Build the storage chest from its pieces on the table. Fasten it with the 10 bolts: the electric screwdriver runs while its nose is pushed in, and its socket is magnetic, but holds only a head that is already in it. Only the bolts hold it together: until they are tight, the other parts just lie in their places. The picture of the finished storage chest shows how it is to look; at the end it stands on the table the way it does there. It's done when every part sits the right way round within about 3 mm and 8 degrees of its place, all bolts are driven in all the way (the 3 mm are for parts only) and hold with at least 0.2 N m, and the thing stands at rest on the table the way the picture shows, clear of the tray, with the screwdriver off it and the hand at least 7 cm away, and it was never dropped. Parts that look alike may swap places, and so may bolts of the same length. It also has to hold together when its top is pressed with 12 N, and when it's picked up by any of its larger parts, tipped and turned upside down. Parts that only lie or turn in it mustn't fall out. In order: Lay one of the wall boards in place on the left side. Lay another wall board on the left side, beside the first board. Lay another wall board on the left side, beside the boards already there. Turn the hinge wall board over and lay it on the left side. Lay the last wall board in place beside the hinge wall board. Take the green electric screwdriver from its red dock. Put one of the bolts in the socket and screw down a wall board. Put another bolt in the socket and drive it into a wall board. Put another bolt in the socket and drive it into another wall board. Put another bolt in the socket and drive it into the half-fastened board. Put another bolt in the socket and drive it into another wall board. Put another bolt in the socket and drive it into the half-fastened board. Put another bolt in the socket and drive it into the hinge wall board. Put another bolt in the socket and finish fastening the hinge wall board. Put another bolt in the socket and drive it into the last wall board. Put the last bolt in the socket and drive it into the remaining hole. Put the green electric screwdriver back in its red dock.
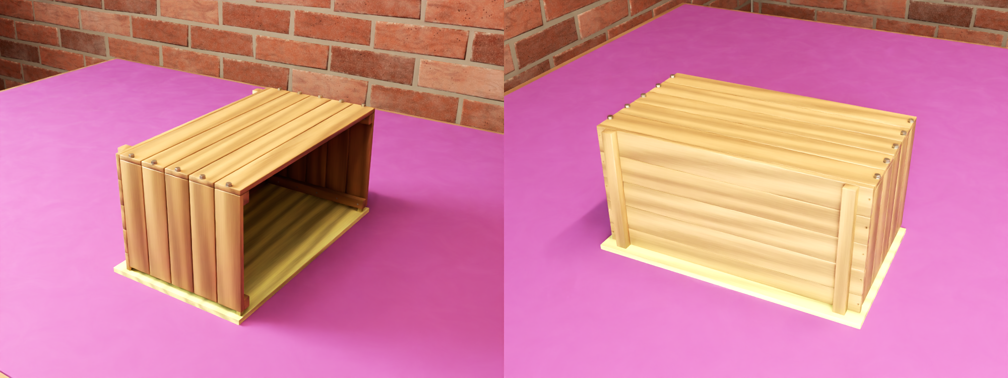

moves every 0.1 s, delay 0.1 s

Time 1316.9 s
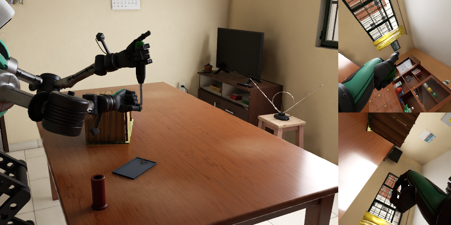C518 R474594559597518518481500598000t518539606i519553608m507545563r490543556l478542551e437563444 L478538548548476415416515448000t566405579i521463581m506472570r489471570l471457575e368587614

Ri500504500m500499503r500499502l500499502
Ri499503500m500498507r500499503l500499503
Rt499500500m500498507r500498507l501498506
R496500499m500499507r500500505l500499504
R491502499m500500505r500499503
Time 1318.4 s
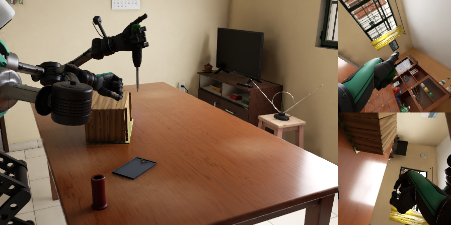C518 R455583556584555502504491600000t517537606i518557608m507544574r490540566l479540559e439558450 L473521551546477414414514450000t566405579i521463581m506472570r489471570l471457575e369575621

R482482500503509516500 L459489526501504500500
R482482499503509516500 L457496528501504500500
R483481498502509516500 L458502528501504500500
R483481498502508516500 L460507526501504500500
R483481499502508517500 L462513526501504500500
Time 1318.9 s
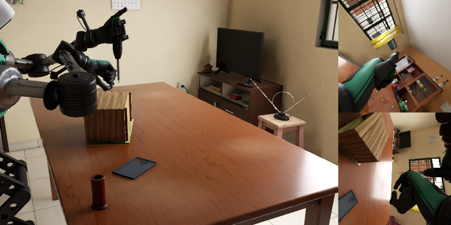C518 R446574555564577493522490597000t517537606i518557608m507544574r490540566l479540559e441554457 L453518565541477412412514455000t566405579i521463581m506472570r489471570l471457575e349568636

R483482499503509517500e502490513 L464519525501504500500
R483482499503509516500 L465524524501504499500
R484483499502508516500 L466530522501504499500
R485485499502507515500 L467534520
R488487500502507513500 L469534518501503500500
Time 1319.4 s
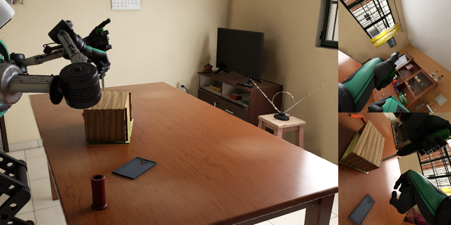C518 R436566555537592490538495592000t517537606i518557608m507544574r490540566l479540559e442550463 L434530577536477410410515460000t566405579i521463581m506472570r489471570l471457575e322567641

R491491500501505508500 L473533514501504500500
R496495500500502504500 L481531510
L489527507e485505495
L495522504
L498515501
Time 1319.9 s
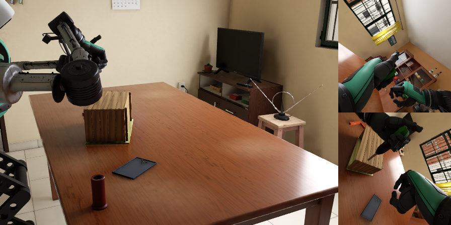C518 R433563555527596489544498590000t517537606i518557608m507544574r490540566l479540559e443549466 L424546584534477409408515463000t566405579i521463581m506472570r489471570l471457575e305568638

L499506500
hold
R499500499
hold
hold
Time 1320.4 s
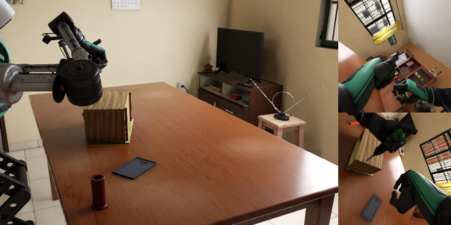C518 R433563555527596489544498590000t517537606i518557608m507544574r490540566l479540559e443549466 L424548584533477408408515463000t566405579i521463581m506472570r489471570l471457575e305570637

hold
hold
hold
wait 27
L500499499
L501501498
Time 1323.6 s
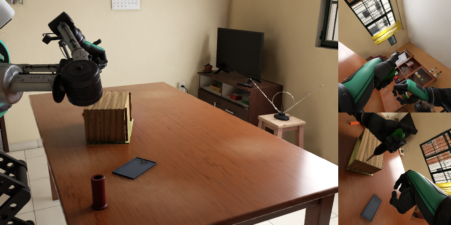C518 R433563555527596489544498590000t517537606i518557608m507544574r490540566l479540559e443549466 L424549584533477408408515463000t566405579i521463581m505472570r489471570l471457575e305570637

L501503497
L501502497
hold
hold
hold
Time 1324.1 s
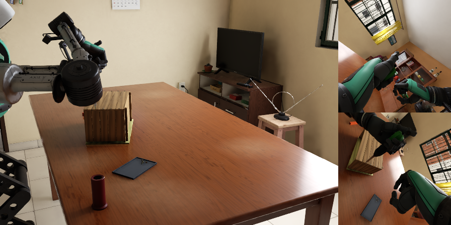C518 R433563555527596489544498590000t517537606i518557608m507544574r490540566l479540559e443549466 L424550583533477408408515463000t566405579i521463581m506472570r489471570l471457575e305571637

hold
hold
hold
hold
hold
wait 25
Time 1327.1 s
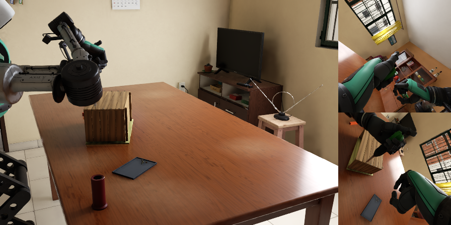C518 R433563555527596489544498590000t517537606i518557608m507544574r490540566l479540559e443549466 L424550583533477408408515463000t566405579i521463581m505472570r489471570l471457575e305571637

hold
L500500499
L500503500
L501505500
L500504499
L499500499
hold
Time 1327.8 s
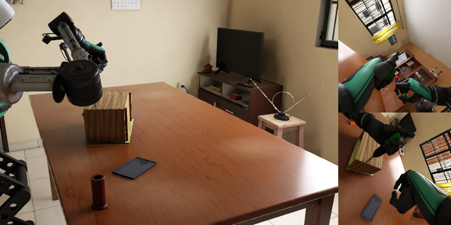C518 R433563555527596489544498590000t517537606i518557608m507544574r490540566l479540559e443549466 L425552583533477408408515463000t566405579i521463581m506472570r489471570l471457575e306572637

L499498499
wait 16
L499500500
L499501499501501500500
L499502500
L500502500
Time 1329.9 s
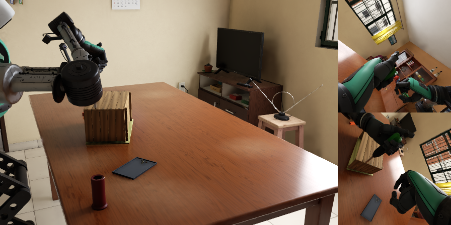C518 R433563555527596489544498590000t517537606i518557608m507544574r490540566l479540559e443549466 L424552583533477408408515464000t566405579i521463581m505472570r489471570l471457575e305572637

L500502500
hold
hold
hold
hold
hold
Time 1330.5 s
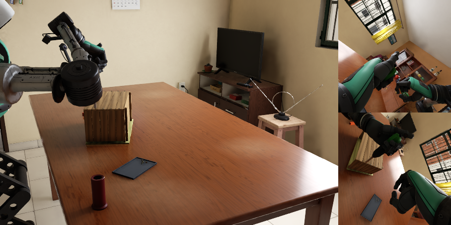C518 R433563555527596489544498590000t517537606i518557608m507544574r490540566l479540559e443549466 L424552583532478408408515464000t566405579i521463581m506472570r489471570l471457575e305572637

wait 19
R501502500501501500500
R505508499502505500500 L500502501
R509515497503510501500 L500504500
R513522495504514502500 L500505500
R516528494505516503500 L500506501
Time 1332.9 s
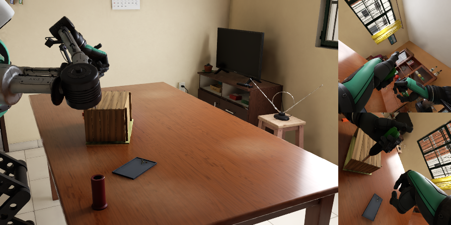C518 R435568554525596490552495585000t517537606i518557608m507544574r490540566l479540559e443551465 L424553582532478408408515464000t566405579i521463581m506472570r489471570l471457575e305572637

R516530493506517503500 L501506501
R515529493506518502500 L501506501
R516528494505518502500 L502506501
R517529495505518502500e497512492
R518530495505518502500
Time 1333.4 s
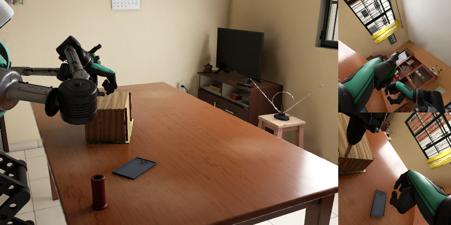C518 R443583550518598493576491564000t517537606i518557608m507544574r490540566l479540559e441560460 L424554582532479408408516464000t566405579i521463581m506472570r490471570l471456575e305572637

R518530494506517502500
R517530493506517503500
R518529493506518503500 L501505502
R518530494505518502500
R519531494505517502500 L501505502
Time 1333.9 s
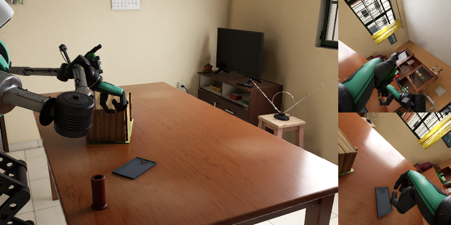C518 R452598547512599499593490536000t517537606i518557608m507544574r490540566l479540559e439567456 L424554582532479408408516464000t566405579i521463581m506472570r490471570l471456575e306572637

R518531494506517502500e496512497
R518531494506518502500
R517531493505518502500 L501505502
R516530493505518503500 L501505502
R514530493506518503500
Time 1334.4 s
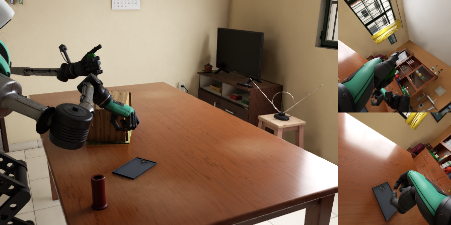C518 R461614544508600505600492504000t517537606i518557608m507544574r490540566l479540559e436575454 L424554582532479408408516464000t566405579i521463581m506472570r490471570l471456575e306572637

R514530493506517502500
R515530493506517502500 L501505502
R515530494505517502500e495510503
R514531495505516502500
R511530496504513502500 L501505502
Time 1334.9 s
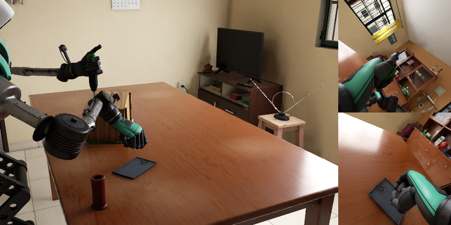C518 R468630540507599514596497472000t517537606i518557608m507544574r490540566l479540559e433582455 L424554582532479408408516464000t566405579i521463581m506472570r490471570l471456575e305572637

R507526498502508501500
R504518499501503500500
R501509500 L501505502
hold
R500500501
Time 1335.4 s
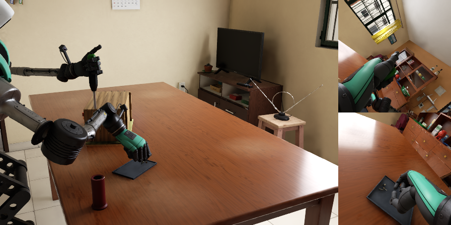C518 R471640539507598516593500463000t517537606i518557608m507544574r490540566l479540559e431586456 L424554582532479408408516464000t566405579i521463581m506472570r490471570l471456575e305572637

hold
hold
hold
L501505502
hold
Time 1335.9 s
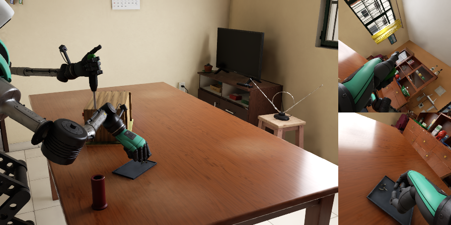C518 R471640539507598516593500463000t517537606i518557608m507544574r490540566l479540559e431586456 L424554582532479408408516464000t566405579i521463581m506472570r490471570l471456575e305572637

L501505502
hold
hold
hold
L501505502
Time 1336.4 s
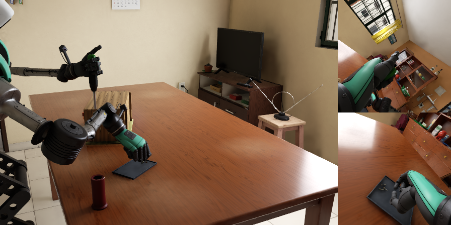C518 R471640539507598516593500463000t517537606i518557608m507544574r490540566l479540559e431586456 L424555582532479408408516464000t566405579i521463581m506472570r490471570l471456575e305573637

hold
hold
L501505502
hold
L501505502
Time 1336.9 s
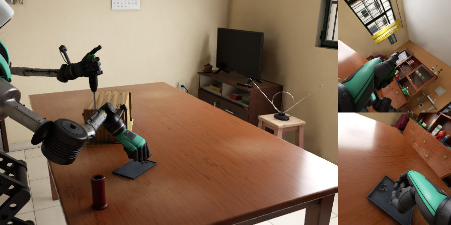C518 R471640539507598516593500463000t517537606i518557608m507544574r490540566l479540559e431586456 L424555582532479408408516464000t566405579i521463581m506472570r490471570l471456575e305573637

hold
hold
hold
hold
hold
hold
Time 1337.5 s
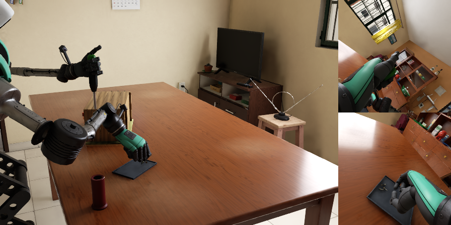C518 R471640539507598516593500463000t517537606i518557608m507544574r490540566l479540559e431586456 L424555582532479408408516464000t567406579i521463582m506472571r490471571l471456576e305573637

hold
hold
L501503502
L501501502
L502499501
L501498501
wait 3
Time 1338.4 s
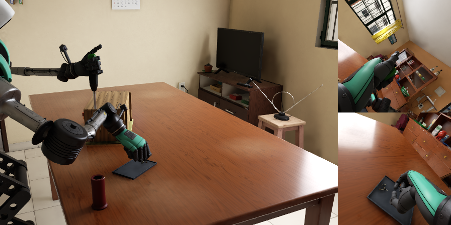C518 R471640540507598516593500463000t517537606i518557608m507544574r490540566l479540559e431586456 L424554582532478408408515464000t567405579i521463582m506472570r490471570l471456576e306572637

hold
hold
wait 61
R501502502500502500500 L502500500499497500500
R502504504500504500500 L503501501499493500500
R503506507500505500500 L502501501500493500500
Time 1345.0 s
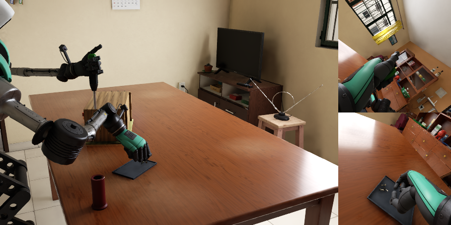C518 R471640540507598516592500462000t517537606i518557608m507544574r490540566l479540559e431586457 L425554582535478409409515461000t567405579i521463582m506472570r490471570l471456576e305573637

R503506508500506500500 L500500501500496499500
R502507507500506500500 L499500500499500499500
R502507505500505500500 L499500500499503500500
R502506503500504500500 L499499500500504500500
R500504502 L499498500
